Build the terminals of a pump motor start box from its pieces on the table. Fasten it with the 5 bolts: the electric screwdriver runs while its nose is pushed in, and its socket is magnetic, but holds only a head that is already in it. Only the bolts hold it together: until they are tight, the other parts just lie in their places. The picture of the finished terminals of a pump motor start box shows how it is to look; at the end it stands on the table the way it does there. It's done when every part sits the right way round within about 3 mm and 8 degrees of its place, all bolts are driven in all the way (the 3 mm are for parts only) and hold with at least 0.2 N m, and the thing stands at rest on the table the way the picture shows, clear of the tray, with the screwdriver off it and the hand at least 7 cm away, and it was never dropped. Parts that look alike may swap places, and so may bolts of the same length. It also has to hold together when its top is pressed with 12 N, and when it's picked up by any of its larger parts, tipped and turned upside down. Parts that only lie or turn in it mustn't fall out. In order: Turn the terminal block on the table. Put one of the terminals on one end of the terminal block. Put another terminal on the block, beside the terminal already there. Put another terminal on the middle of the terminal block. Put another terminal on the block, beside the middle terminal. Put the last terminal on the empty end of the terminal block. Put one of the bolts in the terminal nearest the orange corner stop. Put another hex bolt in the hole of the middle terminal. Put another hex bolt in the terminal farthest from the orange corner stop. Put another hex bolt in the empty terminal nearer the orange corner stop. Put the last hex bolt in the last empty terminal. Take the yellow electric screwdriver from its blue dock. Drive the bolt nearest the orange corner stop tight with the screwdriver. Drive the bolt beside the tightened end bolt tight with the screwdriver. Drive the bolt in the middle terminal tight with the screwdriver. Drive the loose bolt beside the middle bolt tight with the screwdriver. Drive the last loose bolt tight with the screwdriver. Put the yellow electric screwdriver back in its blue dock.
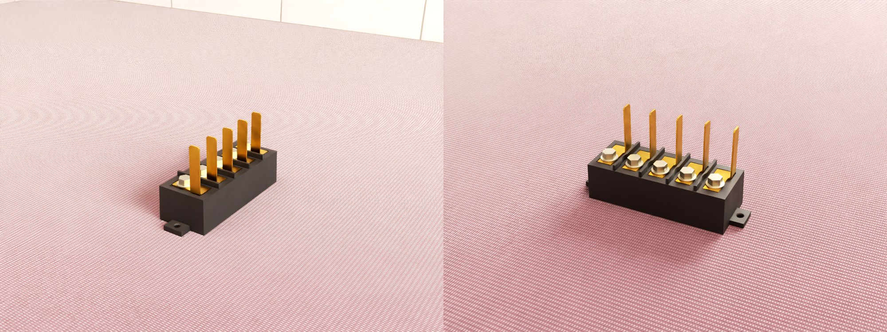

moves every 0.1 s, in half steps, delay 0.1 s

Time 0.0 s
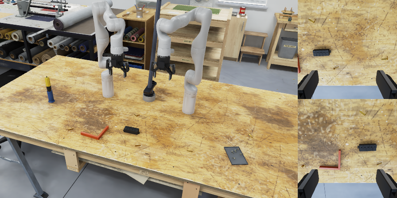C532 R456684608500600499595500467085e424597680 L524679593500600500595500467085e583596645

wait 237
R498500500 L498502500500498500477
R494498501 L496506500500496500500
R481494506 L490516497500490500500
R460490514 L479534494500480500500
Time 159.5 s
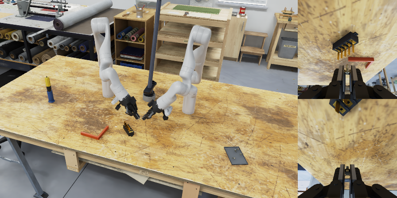C532 R487737574555582482526504596008e428614640 L501733569440577520467499406011e574608595

R491508507470446521500 L579500478489512493500
R491510509465438525500 L591512477487516493500
R491508511465434525500 L597520478485518492500
R489508513467432525500 L601524474483520490500
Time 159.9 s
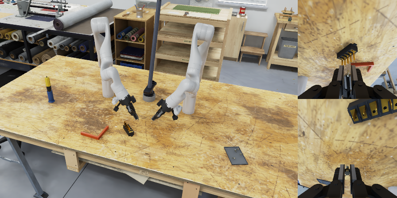C532 R485739576549586484484527595008e428613641 L518733565445582519458492410011e580607597

R487508511469430525500 L599524474485520488500
R489508511469430523500 L601524472485520488500
R489510513471430523500 L599526474485520488500
R487510513474430521500 L597526474485520488500
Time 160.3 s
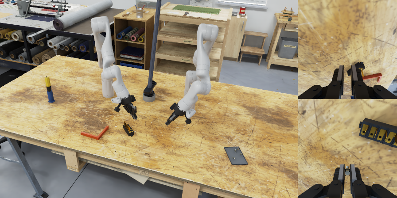C532 R483740579541590486435539565008e428613641 L540738559454587516444486418011e585608596

R489508511476428522500 L595526476487520489500
R489510511478428522500 L597526474487520489500
R491510513478426520500 L597524472487520489500
R489508513480426520500 L599522472487522489500
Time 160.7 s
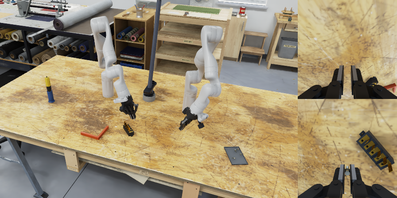C532 R480742581533594489407534514008e428613641 L560744554463592513432482429011e590610593

R487506513482426520500 L599522474487522489500
R489506511482426518500 L599524474487520487500
R489508511484424518500 L597526474489520487500
R487510513486424519500 L595526474491522487500
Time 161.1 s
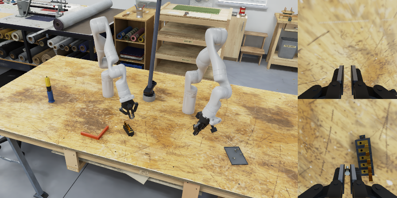C532 R478744584524597492411519458008e427614640 L581748548473596509420483443011e596612590

R487508513488424517500 L597524472489522487500
R489510511490424517500 L595524472489522487500e536518486
R489510511492424515500 L595526474491522487500
R491508513494426516500 L593524473491522487500
